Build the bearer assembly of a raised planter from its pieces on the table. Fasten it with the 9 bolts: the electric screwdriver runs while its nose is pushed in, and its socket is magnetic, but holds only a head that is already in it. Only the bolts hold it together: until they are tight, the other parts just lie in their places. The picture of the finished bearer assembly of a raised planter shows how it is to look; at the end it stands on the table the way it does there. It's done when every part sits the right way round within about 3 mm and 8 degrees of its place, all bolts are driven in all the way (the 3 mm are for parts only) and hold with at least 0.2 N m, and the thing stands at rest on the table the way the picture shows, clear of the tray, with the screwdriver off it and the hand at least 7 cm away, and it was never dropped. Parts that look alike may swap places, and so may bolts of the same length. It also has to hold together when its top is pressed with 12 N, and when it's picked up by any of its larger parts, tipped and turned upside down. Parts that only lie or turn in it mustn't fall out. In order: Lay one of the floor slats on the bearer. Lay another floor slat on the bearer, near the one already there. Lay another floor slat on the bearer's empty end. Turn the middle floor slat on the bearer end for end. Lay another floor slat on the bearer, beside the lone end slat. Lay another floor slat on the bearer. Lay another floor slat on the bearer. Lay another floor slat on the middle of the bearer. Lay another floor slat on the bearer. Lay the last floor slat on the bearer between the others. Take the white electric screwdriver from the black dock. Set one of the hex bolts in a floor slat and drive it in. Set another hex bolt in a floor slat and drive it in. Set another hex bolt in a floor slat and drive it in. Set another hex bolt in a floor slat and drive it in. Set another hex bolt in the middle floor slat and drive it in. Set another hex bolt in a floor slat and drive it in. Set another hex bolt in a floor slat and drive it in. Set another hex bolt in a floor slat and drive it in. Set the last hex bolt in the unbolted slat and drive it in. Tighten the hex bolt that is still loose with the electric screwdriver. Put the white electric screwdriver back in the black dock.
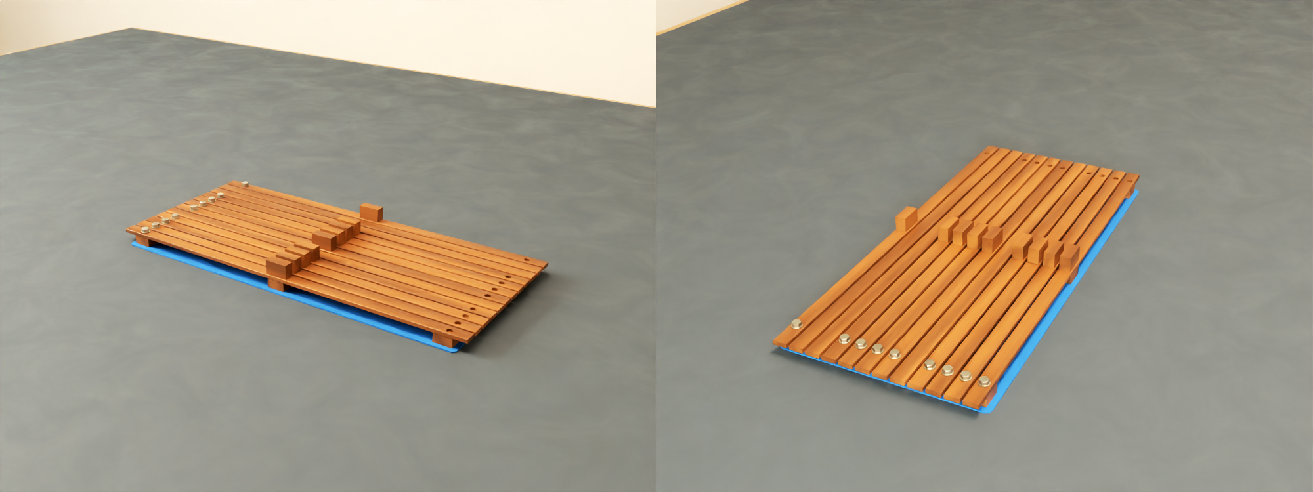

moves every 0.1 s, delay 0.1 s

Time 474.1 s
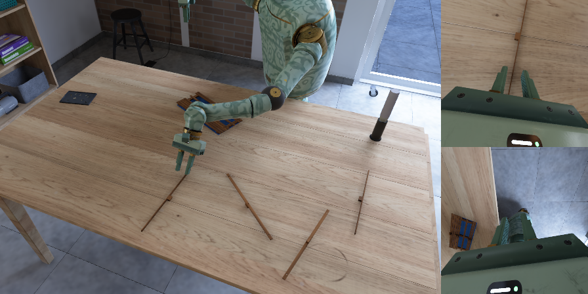C542 R456671674499600500514500599027e493637733 L466726462475582449410501545029e548677512

hold
hold
hold
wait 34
L501501500
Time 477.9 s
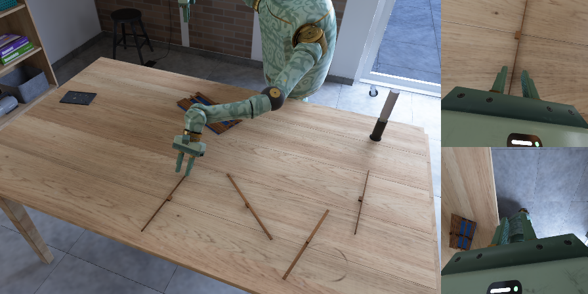C542 R456671674499600500514500599027e493637733 L465726462475582448411501545029e548677512

L501504501
L501505501
L501505501
L502505501
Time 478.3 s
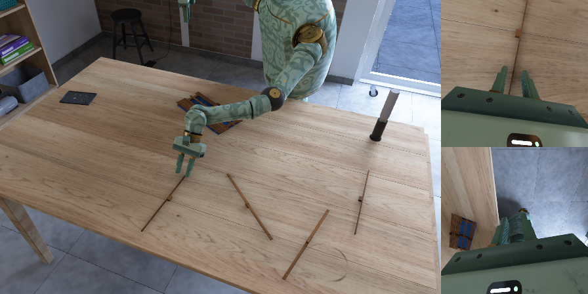C542 R456671674499600500514500599027e493637733 L466728462475582448410501545029e548678513

L502505502
L501505501
L501505501
L501504501
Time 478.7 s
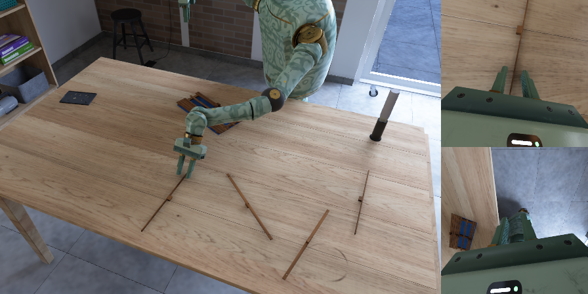C542 R456671674499600500514500599027e493637733 L466731462475582448410500545029e549679513

L501503501500499501500
L500502501
L500502501500500500500
L500501500
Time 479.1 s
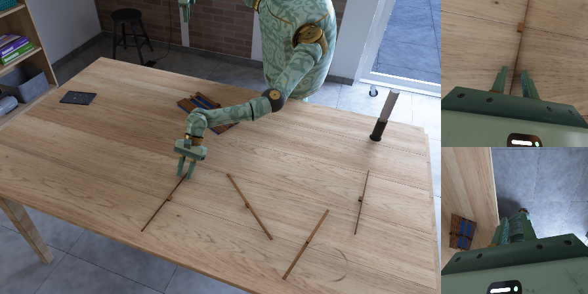C542 R456671674499600500514500599027e493637733 L466732463475582448410500544029e549680513

L501501500
hold
L501501500
L500501500
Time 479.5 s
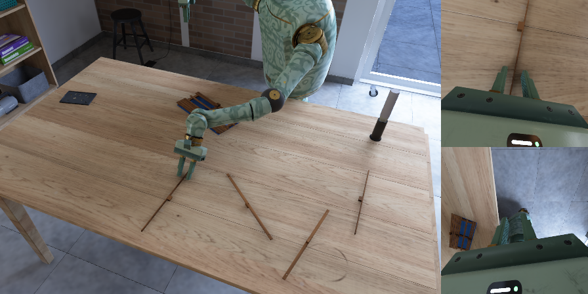C542 R456671674499600500514500599027e493637733 L466733463475582448410500544029e549680513

hold
L500501500
hold
L500499500
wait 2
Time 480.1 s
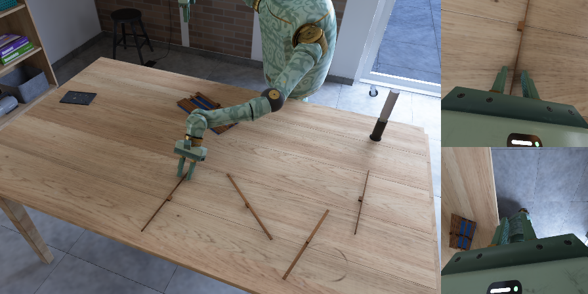C542 R456671674499600500514500599027e493637733 L466733463475582448410500544029e548680514

hold
hold
L501500500
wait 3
L501500500500500500470
L500499500
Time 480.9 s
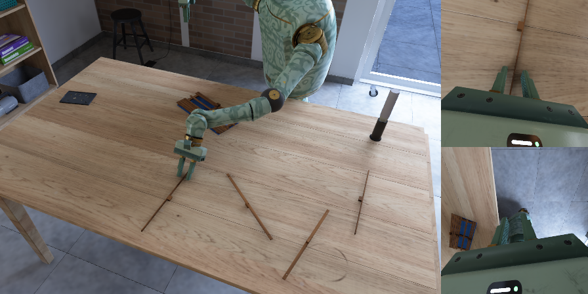C542 R456671674499600500514500599027e493637733 L466733463475582448410500544028e549680513

hold
hold
hold
hold
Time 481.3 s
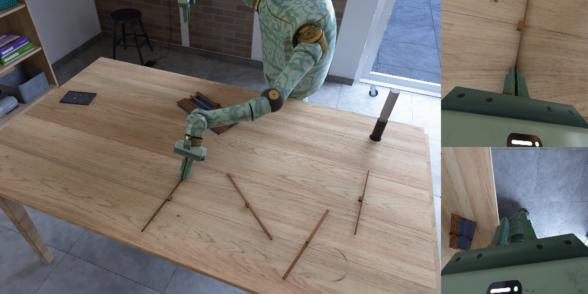C542 R456671674499600500514500599027e493637733 L466733463475582448410500544002e548680514

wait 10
L500498501
L501492501
L503485502
L511484509
L521487518
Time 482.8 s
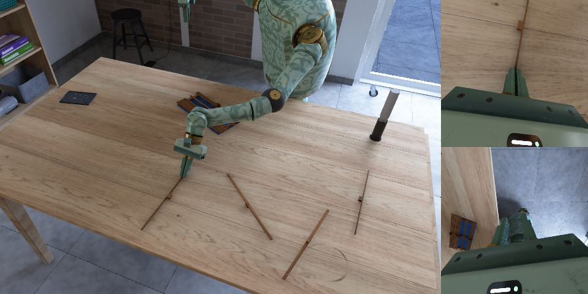C542 R456671674500600500514500599027e493637733 L467729464474582448410500544002e552680511

L531493528
L537498534
L540501537
L541501538
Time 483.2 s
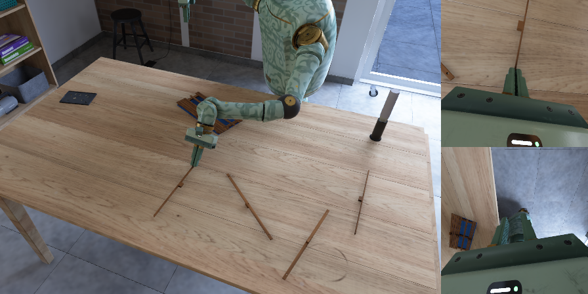C542 R456671674500600500514500599027e493637733 L482726478474581448410500544002e569683504

L540501537
L539501537
L539501537
L539502536
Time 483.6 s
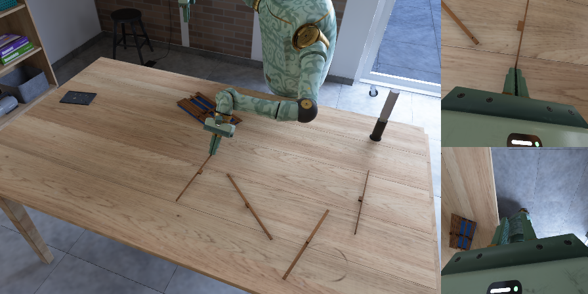C542 R456671674500600500514500599027e493637733 L496726492474581448410500544002e581682500

L534505531
L526508523
L514512513
L506514505
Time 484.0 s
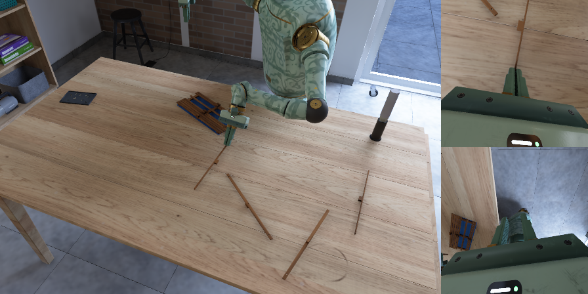C542 R456671674500600500514500599027e493637733 L509728504474582448410500544002e587682499

L502510501
hold
hold
L500499500
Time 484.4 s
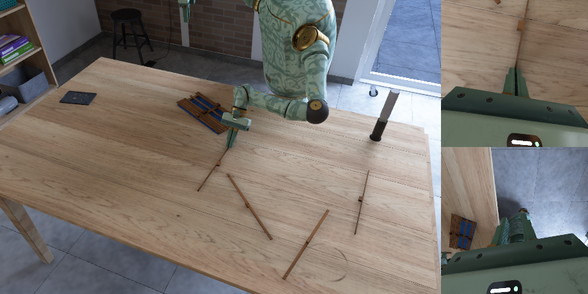C542 R456671674499600500514500599027e493637733 L509732504475582448410500544002e587683500

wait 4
L500501500
L500502500
L500502500
L501502500
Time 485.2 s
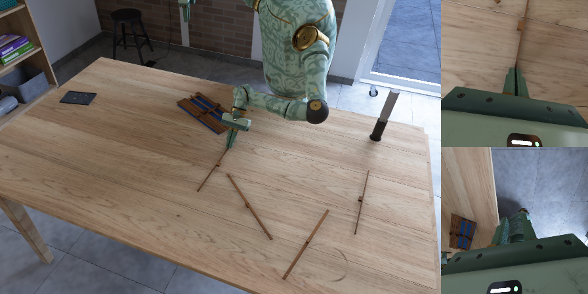C542 R456671674499600500514500599027e493637733 L509732504475582448410500544002e587683500

hold
L501501500
hold
L500501500
L500502500
L500500500
hold
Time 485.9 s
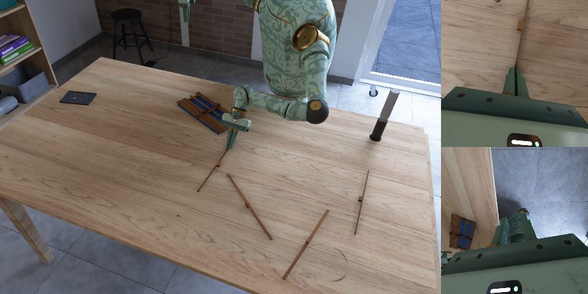C542 R456671674499600500514500599027e493637733 L509733504475582448410500544002e587683500

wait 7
L500500500500500500528
hold
L501499500
hold
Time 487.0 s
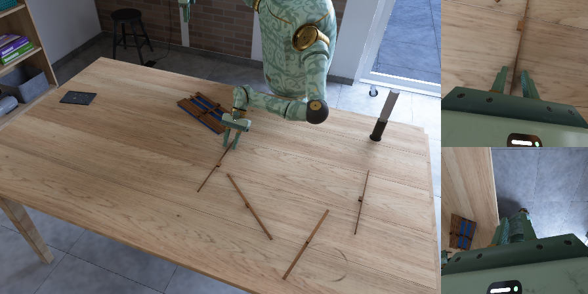C542 R456671674499600500514500599027e493637733 L509733504475582448410500544030e587683500

hold
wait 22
L500497500
L500490500
L500483499501498500500
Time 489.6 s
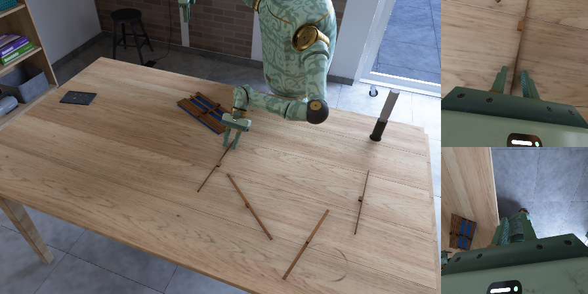C542 R456671674499600500514500599027e493637733 L509731504475582448410500544030e587682500

L500480496503493499500
L500484493505488499500
L499490491506485499500
L499495490506484498500
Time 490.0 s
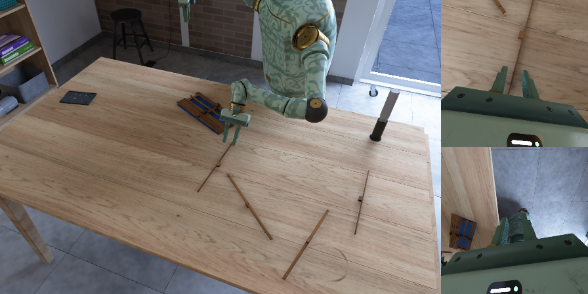C542 R456671674499600500514500599027e493637733 L509725502484585450405499530030e584680499

L499497491506483498500
L499497491506483499500
L498497491506483499500
L498497491507483499500
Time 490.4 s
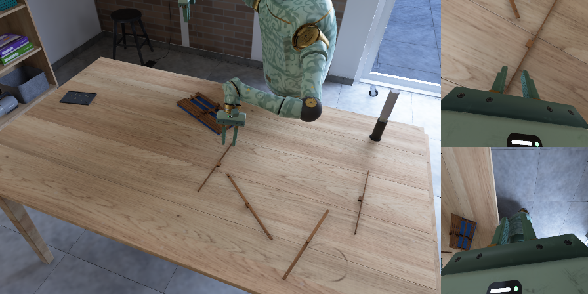C542 R456671674499600500514500599027e493637733 L509724498496589455400499508030e579680500

L499497491507483500500
L499497492506483501500
L498497491506483501500
L497497491506483501500
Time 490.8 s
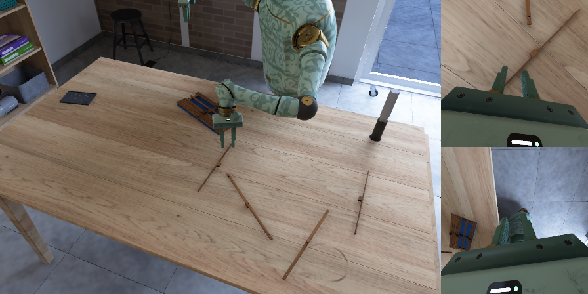C542 R456671674499600500514500599027e493637733 L508723494506593464401500483030e575678500

L497496491506483502500
L498496492506483503500
L498496492506483503500
L497497492506483503500
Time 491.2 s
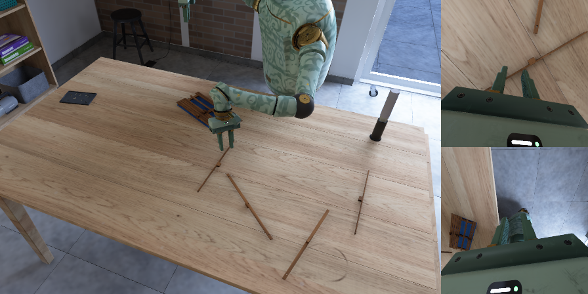C542 R456671674499600500514500599027e493637733 L507722490511596475409499458030e572676500

L496497491506484503500
L496496491506484504500
L497496491505483504500
L497496491504483504500
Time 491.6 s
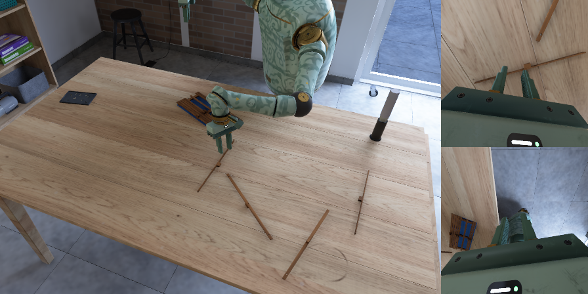C542 R456671674499600500514500599027e493637733 L505720486510599488424500435030e571674500

L496496491504483505500
L495496491504483506504
L496496491504483505500
L496499492504484505497
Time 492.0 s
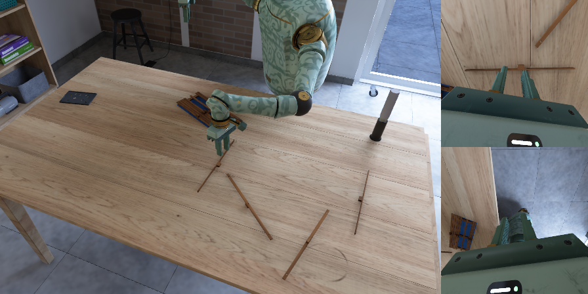C542 R456671674499600500514500599027e493637733 L503719482505600496443500418034e570673500

L496505493503487505500
L498511495502491503500
L499513497501495501500
L500511499
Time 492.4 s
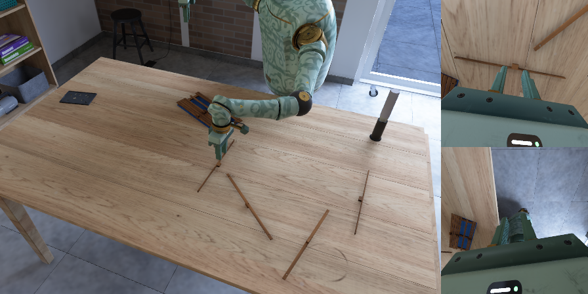C542 R456671674499600500514500599027e493637733 L502723480501600501456501410031e570674500

L501506500
hold
hold
hold
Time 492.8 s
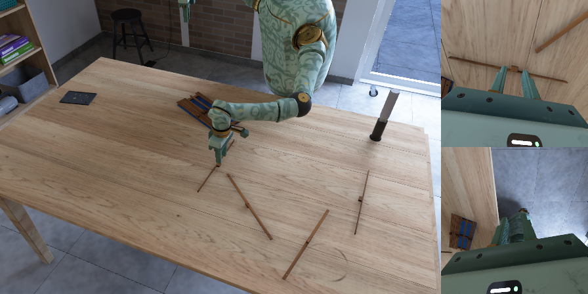C542 R456671674499600500514500599027e493637733 L502724480501600500456501410031e570675500

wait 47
L500501500
L499507500
L499513500
L499514499500500501500
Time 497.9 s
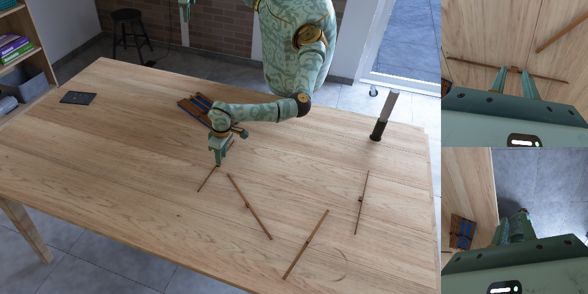C542 R456671674499600500514500599027e493637733 L501727480501600500456501410031e570676501

L500513499
L500511500
L499509501
L496504502
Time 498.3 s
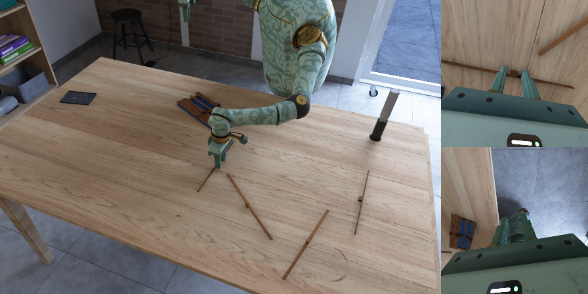C542 R456671674499600500514500599027e493637733 L501732480500600500456500410031e570679502

L494501503
L494499504
L494499503
L494499503
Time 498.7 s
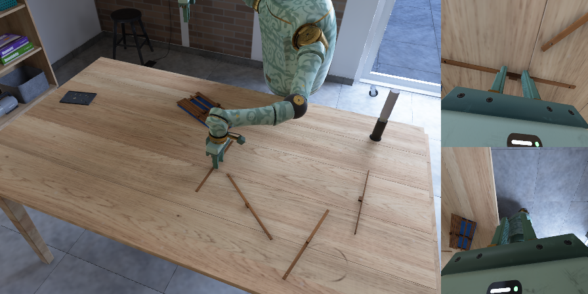C542 R456671674499600500514500599027e493637733 L498733481500600500456500410031e567679503

L494500504
L494499504
L495499503
hold
